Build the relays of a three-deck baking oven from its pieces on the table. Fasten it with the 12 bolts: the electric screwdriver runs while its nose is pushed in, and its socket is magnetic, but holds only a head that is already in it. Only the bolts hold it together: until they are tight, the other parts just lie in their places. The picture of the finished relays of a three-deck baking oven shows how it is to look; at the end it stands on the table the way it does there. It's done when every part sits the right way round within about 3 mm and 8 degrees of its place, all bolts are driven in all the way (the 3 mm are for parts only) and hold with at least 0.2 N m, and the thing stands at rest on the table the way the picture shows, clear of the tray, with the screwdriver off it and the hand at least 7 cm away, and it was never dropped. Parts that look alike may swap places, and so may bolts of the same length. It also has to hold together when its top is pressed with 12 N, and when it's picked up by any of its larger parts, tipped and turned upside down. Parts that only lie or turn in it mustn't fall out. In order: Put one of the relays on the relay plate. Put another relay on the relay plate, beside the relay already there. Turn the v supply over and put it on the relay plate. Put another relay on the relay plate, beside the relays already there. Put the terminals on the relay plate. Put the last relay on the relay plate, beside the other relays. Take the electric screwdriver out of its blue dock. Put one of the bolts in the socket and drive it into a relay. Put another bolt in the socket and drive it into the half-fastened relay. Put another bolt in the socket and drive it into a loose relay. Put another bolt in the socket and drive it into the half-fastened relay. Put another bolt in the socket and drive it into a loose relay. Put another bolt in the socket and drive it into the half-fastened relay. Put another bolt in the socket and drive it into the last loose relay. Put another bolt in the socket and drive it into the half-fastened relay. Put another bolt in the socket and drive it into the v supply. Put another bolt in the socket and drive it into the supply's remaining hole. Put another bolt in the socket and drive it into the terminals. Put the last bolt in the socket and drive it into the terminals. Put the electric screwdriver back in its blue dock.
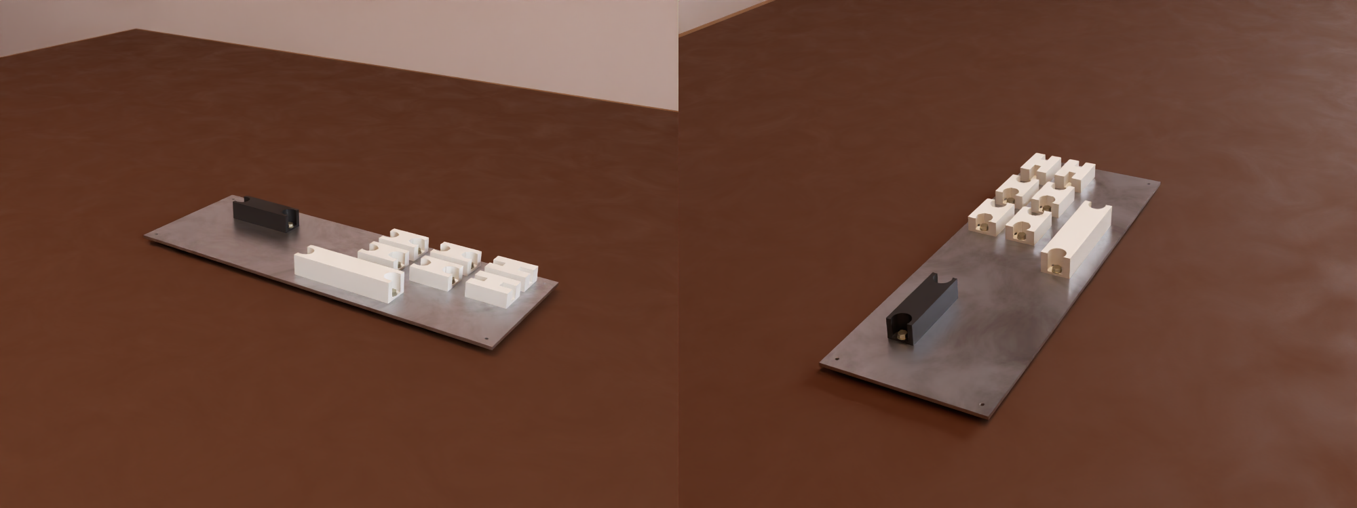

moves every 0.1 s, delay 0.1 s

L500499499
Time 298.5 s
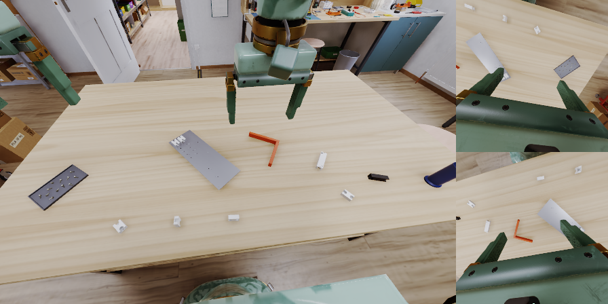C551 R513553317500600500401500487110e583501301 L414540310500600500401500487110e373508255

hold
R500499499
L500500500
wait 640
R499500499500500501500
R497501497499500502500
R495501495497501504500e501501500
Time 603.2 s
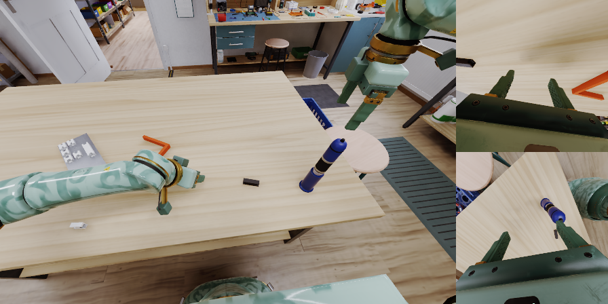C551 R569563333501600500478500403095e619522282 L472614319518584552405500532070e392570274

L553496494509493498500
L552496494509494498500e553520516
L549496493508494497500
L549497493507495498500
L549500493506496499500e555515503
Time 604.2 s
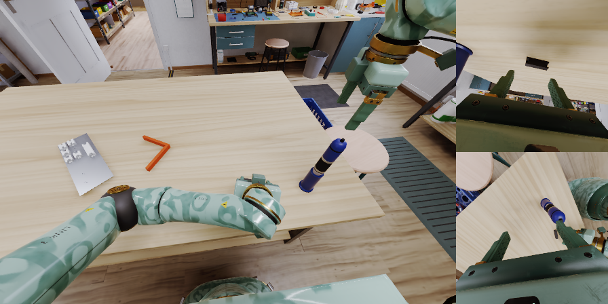C551 R569563333501600500478500403095e618523282 L520615314512571569401500517070e441585281

L506503500
hold
hold
hold
hold
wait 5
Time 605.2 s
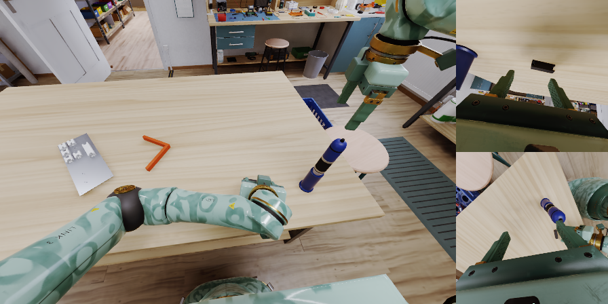C551 R569563333501600500478500403095e619523282 L521616314512571569401500517070e443585281

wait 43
L499500500
L498500502
L495502505
L490507508501500500500
L488511509
L489513509
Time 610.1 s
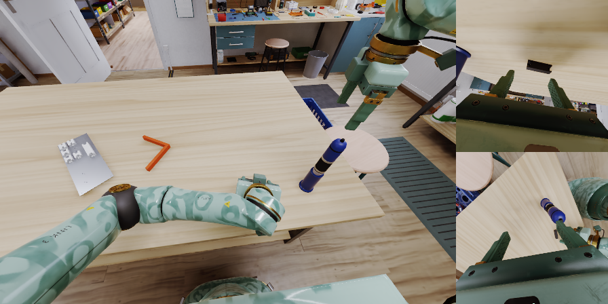C551 R569563333501600500478500403095e619523282 L518619317512571570401500517070e439584282

L493513506e492497502
L496513503
L499510501
L500508500
L500505500
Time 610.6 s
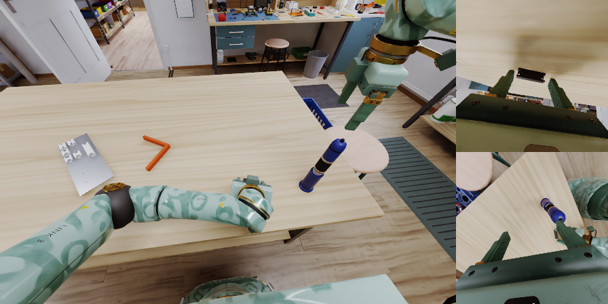C551 R569563333501600500478500403095e619523282 L516625319512571570401500517070e437584282

L500502500
L500501500
hold
hold
L500499499500500500460
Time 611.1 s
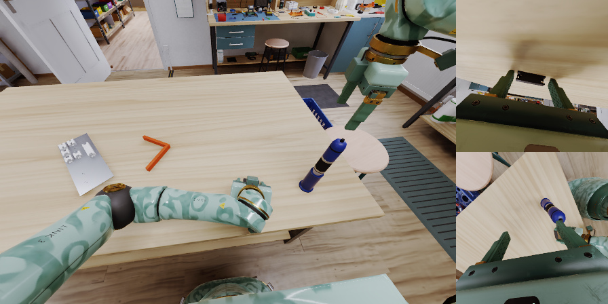C551 R569563333501600500478500403095e619523282 L516626320512571570401500517070e437585282

L500499500500500500460
L500500500500500500460
L500499500500500500490
L500499499500500500490
L500500499500500500490
hold
L500499500
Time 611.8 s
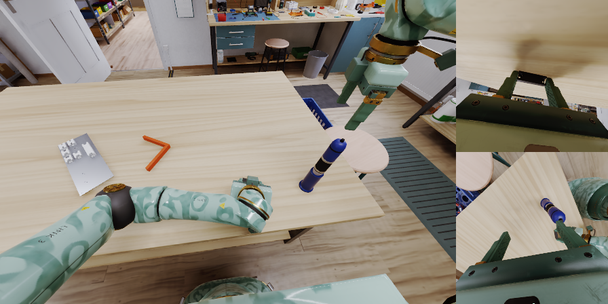C551 R569563333501600500478500403095e619523282 L516626319512571570401500517056e437585282

L500497500
L500491500
L500485499e500496503
L499480499
L499478500
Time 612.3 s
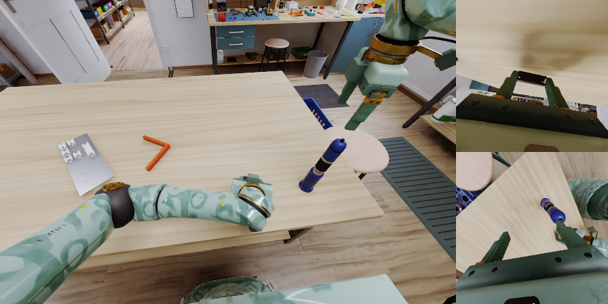C551 R569563333501600500478500403095e619523282 L516621319512571570402500517056e436583283

L500482501
L501489500
hold
hold
hold
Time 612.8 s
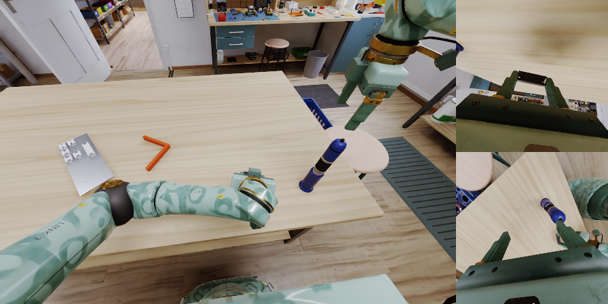C551 R569563333501600500478500403095e619523282 L516616320512571570401500517056e437583283

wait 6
L499499500
L497499500499500500500
L491500500497501500500e490496503
L483501500495502501500
L473503501492503502500
L462504502488504502500e461489503
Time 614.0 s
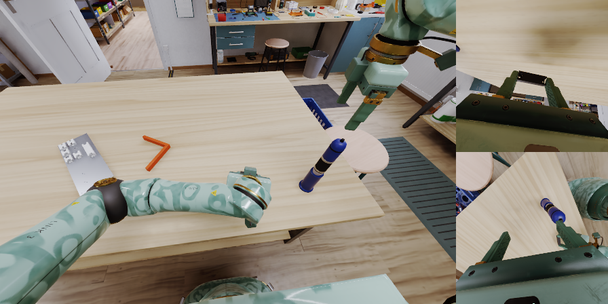C551 R569563333501600500478500403095e619523282 L510616320513575565402500519056e429581284

L453504502485506503500
L448504501483507504500
L447502500482507506500
L447500499482507506500
L446500499482507507500
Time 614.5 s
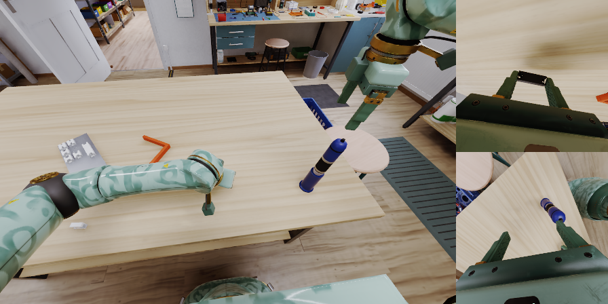C551 R569563333501600500478500403095e619522282 L485617320513591540405500531056e405572282

L444500500482507507500
L443499500481507508500
L443498500481507508500
L444497500482507509500
L444498501483507510500
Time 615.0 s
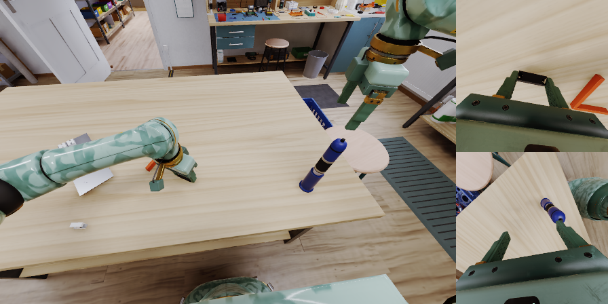C551 R569563333501600500478500403095e619522282 L455617320504600507410501543056e390561278

L443498502483507510500
L443497502483507510500
L442495502483508511500
L443494501484508512500
L442494501484507512500
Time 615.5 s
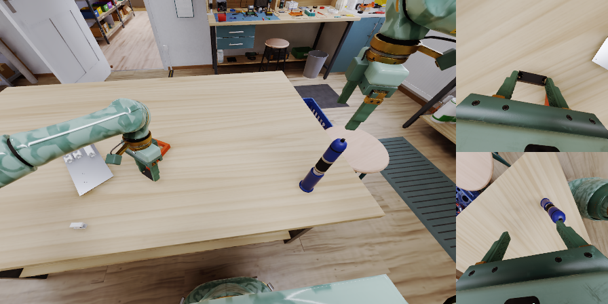C551 R569563333501600500478500403095e619522282 L425615321486596477417501555056e387552278

L443495500484507512500
L441497501485508513500
L441499502486508514500
L442501503487507513500
L443503504489506511500
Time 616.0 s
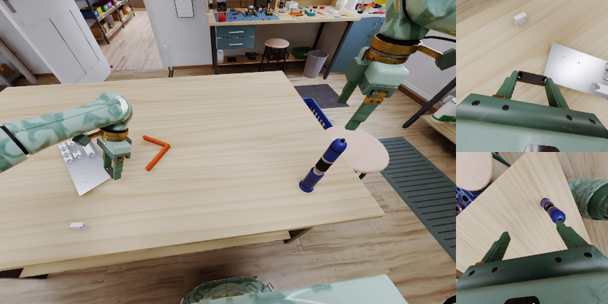C551 R569563333501600500478500403095e619522282 L397614321465583457423501564056e388550280

L449506505493505508500
L455509505496504506500
L465510503497503504500
L475509502
L485506502500501502500
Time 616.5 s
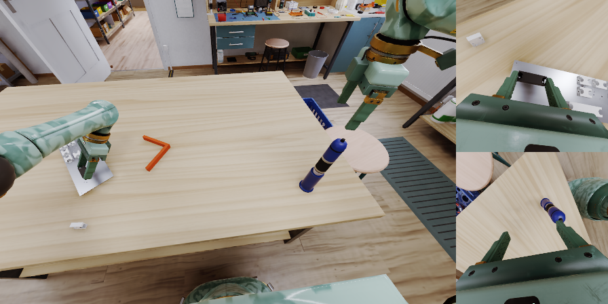C551 R569563333501600500478500403095e619522282 L371618323452571449428501569056e394557282

L492503501
hold
hold
hold
hold
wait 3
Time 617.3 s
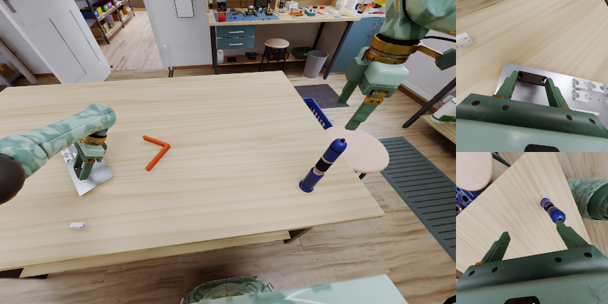C551 R569563333501600500478500403095e619522282 L368620324451571450429500570056e394558282

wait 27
L499500499
L499502498
L499505496
L500506497
L500507498
L501506499
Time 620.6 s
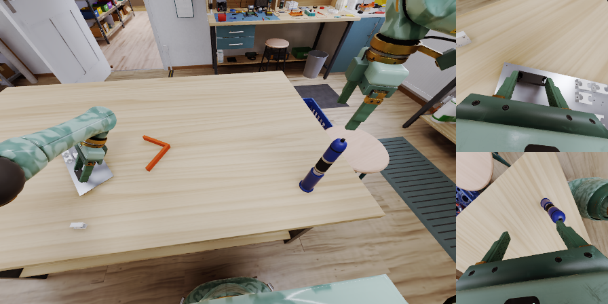C551 R569563333501600500478500403095e619522282 L367622323451571449428500570056e394559282

L501504500
L500503500
L500503499
L500502499
L500502499
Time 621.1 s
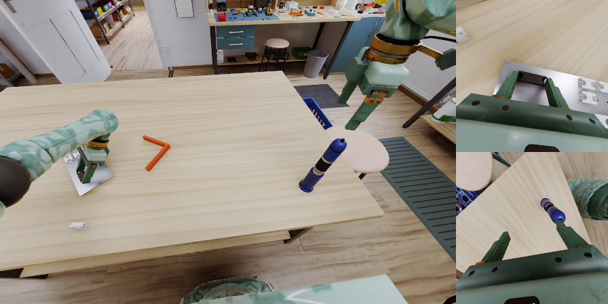C551 R569563333501600500478500403095e619522282 L367624323451571450429500570056e395560282

hold
L500501499500500500500
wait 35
L500500499
L499499500500500500514
L499499500500500500509
hold
hold
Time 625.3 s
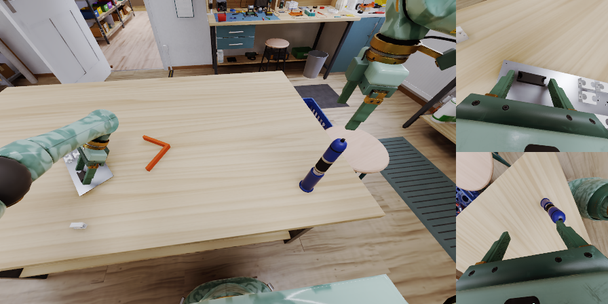C551 R569563333501600500478500403095e619522282 L367624323450571450429500570064e395560282

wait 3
L500498499
L500496499
L501493500
L501489501
L500481500
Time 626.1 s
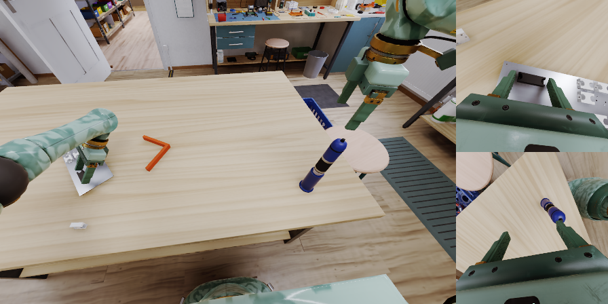C551 R569563333501600500478500403095e619522282 L368622323450571450429500570065e394559282

L500476499
L500481499
L500488499
L500495499
hold
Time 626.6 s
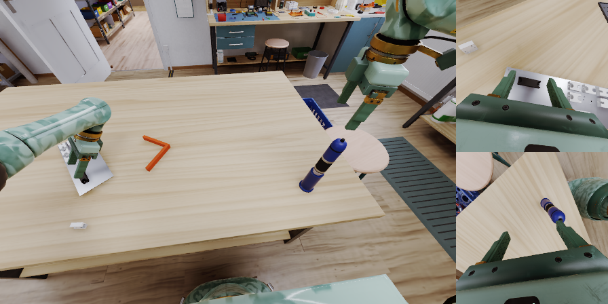C551 R569563333501600500478500403095e619522282 L368613323450571450429500570065e390554281

hold
hold
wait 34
B500502500
B499507500
B497513500
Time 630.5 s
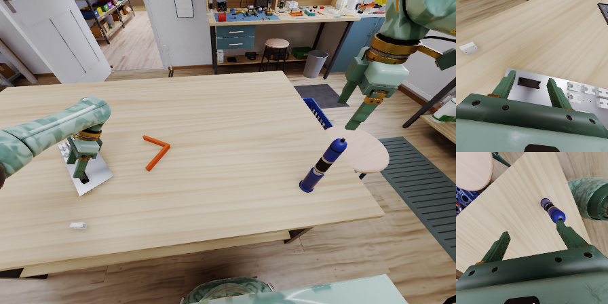C551 R569563333501600500478500403095e618522282 L367613323450571450429500570065e390554281

B496521500
L499499499 B495528500
B494535499
B493541499
B492546500
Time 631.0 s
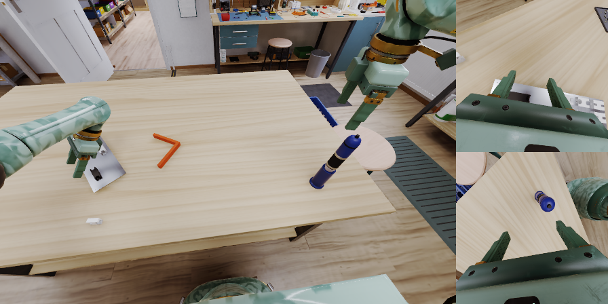C551 R569563333501600500478500403095e616522281 L367613323450571450429500570065e388554280

B491550500
B490555499
B490558499
B490559500
B489560500
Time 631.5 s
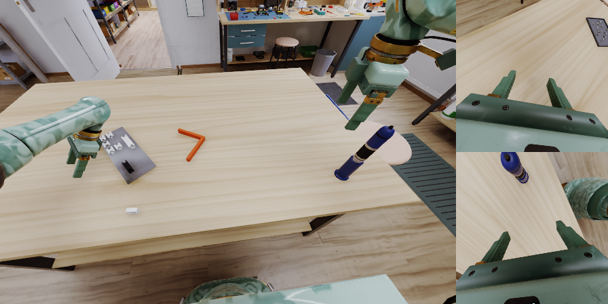C551 R569563333501600500478500403095e619522282 L368613323450571450429500570065e390554281

B489560499
B490559499
B490557500
B490554500
B491549500
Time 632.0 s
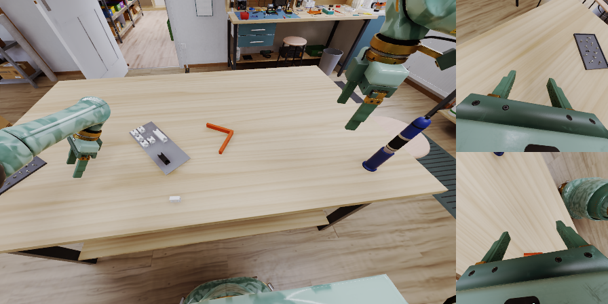C551 R569563333501600500478500403095e616522281 L368613323450571450429500570065e388554280

B492545499
B493540499
B494534500
B496527500
B497520500
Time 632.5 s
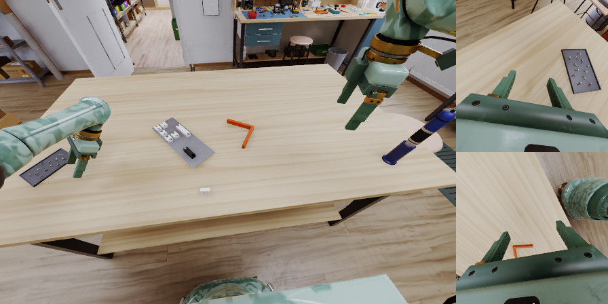C551 R569563333501600500478500403095e619522282 L368613323450571450429500570065e391554281

B498512500
B499506500
hold
hold
hold
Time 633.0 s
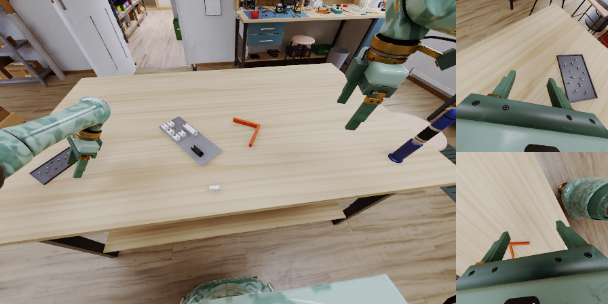C551 R569563333501600500478500403095e619522282 L368613323450571450429500570065e391554281

hold
hold
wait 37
L500499499500500500481
L501500499
L504500499501499499500
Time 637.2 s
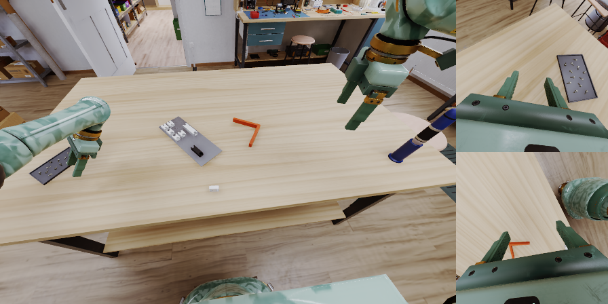C551 R569563333501600500478500403095e619522282 L368613323450571450429500570046e390554281

L511501498503498497500
L520501497506496495500
L531502496509494492500
L541501495512492489500
L548501494514490487500
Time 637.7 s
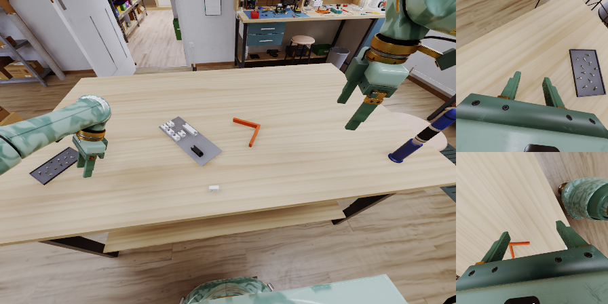C551 R569563333501600500478500403095e619522282 L378614321460580455424499565046e387552278

L553501494516488487500
L556501495518488487500
L556500496519488487500
L555500496520488487500
L554501496520487488500
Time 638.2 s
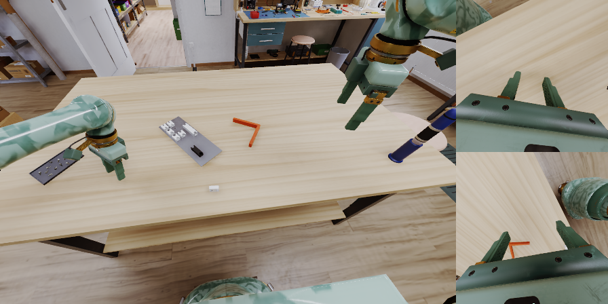C551 R569563333501600500478500403095e619522282 L407615319487597479412499548046e378551270

L554501495521487489500
L554500496522488490500
L553497496522488491500
L552495496523488492500
L552496496523488494500e511521504
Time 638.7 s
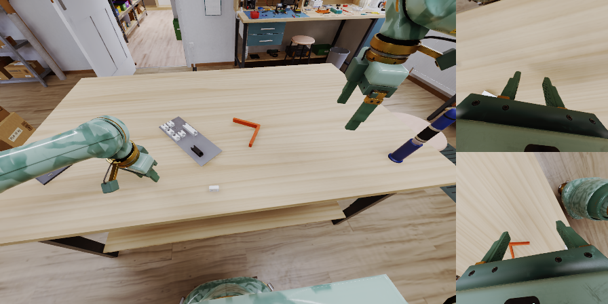C551 R569563333501600500478500403095e619522282 L435615317504599517403499526046e375556264

L552496496523488495500
L552497496523488496500
L551498494522489496500
L550499493521490497500
L547500494518491499500
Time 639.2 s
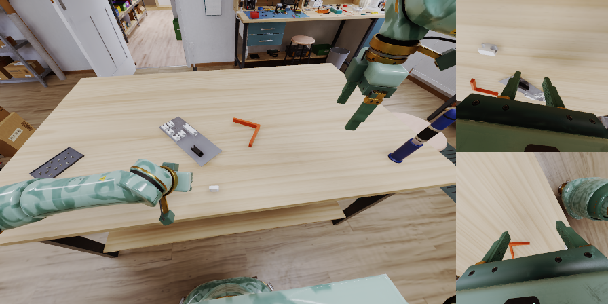C551 R569563333501600500478500403095e619523282 L464614315501581559400500502046e392573273

L544502494514493500500
L539504494509496500500e545526507
L530505495505498500500
L521505496503499500500
L512503497
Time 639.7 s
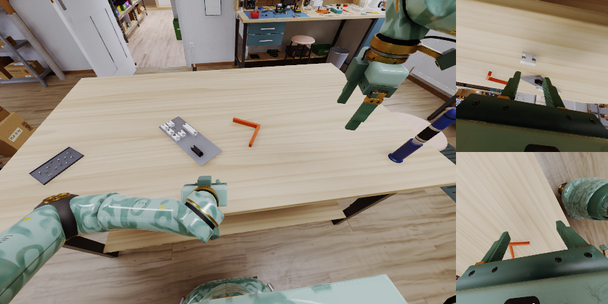C551 R569563333501600500478500403095e619522282 L482615313496571570400500495046e411585276

L506501498
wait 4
L500500500
hold
hold
hold
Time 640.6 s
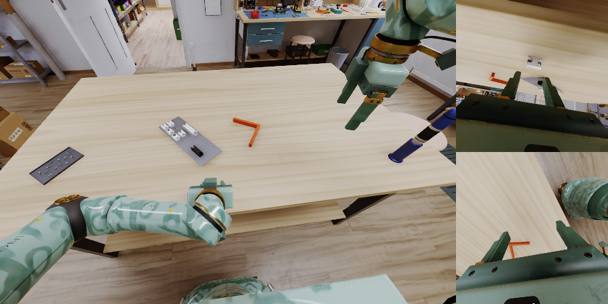C551 R569563333501600500478500403095e619522282 L484616312496571571400500495046e415586276

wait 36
L500501499
L500504499
L500509499e499498501
L500514498
L500515498
L500515498
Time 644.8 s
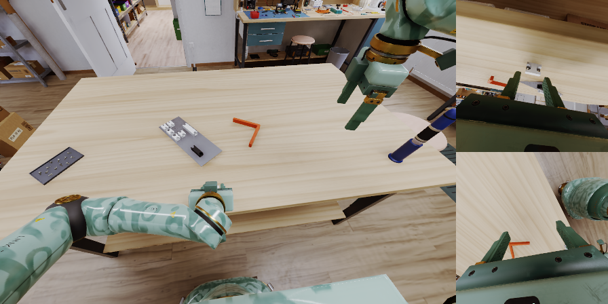C551 R569563333501600500478500403095e619522282 L485621312496571571400500494046e415587276

L500512499
L500509499
L500505500
L500502500
L500500500
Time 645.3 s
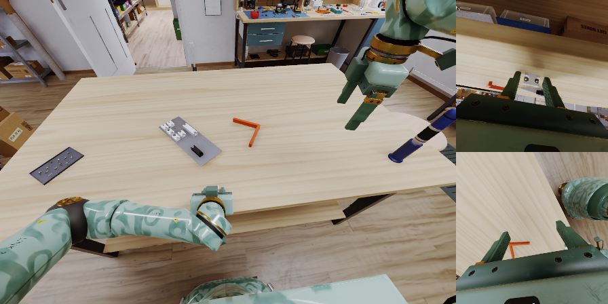C551 R569563333501600500478500403095e619522282 L485626312496571571400500494046e414587275

L500500500
L500500500499500500460
L500499500499500500460
L500499500500500500462
hold
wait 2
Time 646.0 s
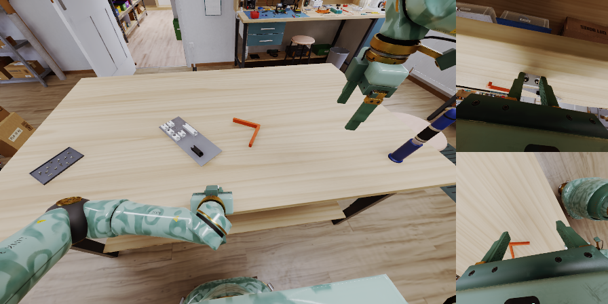C551 R569563333501600500478500403095e619522282 L485626312496571570400500495031e414587275

hold
L500499499
L500497499
L500492499e499497503
L499486499
L499480499
L500477499
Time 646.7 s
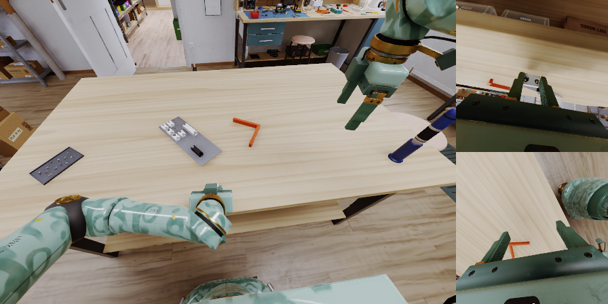C551 R569563333501600500478500403095e619522282 L484620311496571570400500495031e414587276

L501481499
L500489500e502498502
L500495500
hold
hold
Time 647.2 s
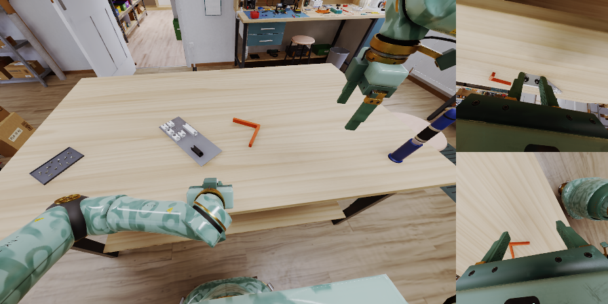C551 R569563333501600500478500403095e619523282 L485615312496571570400500495031e415586276

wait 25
L499500501
L497501503499499500500
L492501508497495499500
L486501513494492499500
L479502520491487499500
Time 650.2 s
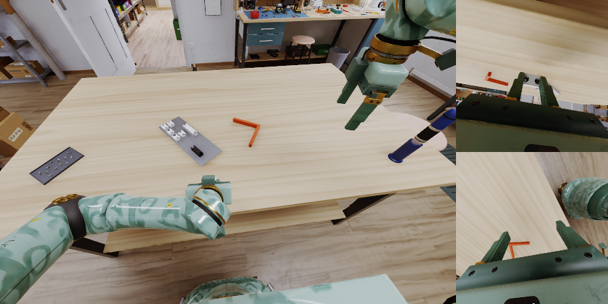C551 R569563333501600500478500403095e619523282 L482615314493573568401501490031e414586276

L473503526489483498500e495493504
L467502530487479496500
L464500533486477495500
L465500533486477494500
L466499534486477492500
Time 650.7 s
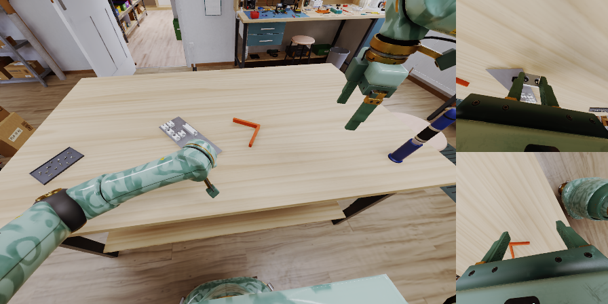C551 R569563333501600500478500403095e619523282 L466617329479587543410500456031e412582278

L467500536487477491500
L468500538488476490500
L469500538489476489500
L469499537491476487500
L472498536492476486500
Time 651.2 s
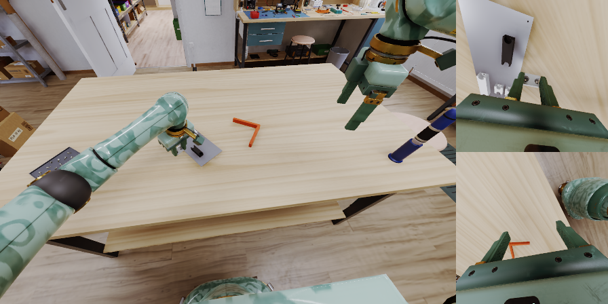C551 R569563333501600500478500403095e619523282 L448617349484598511438499421031e413574285

L476498534493474485500
L484498529494471483500
L491497525495469480500
L499496521498466477500
L504496519501463476500
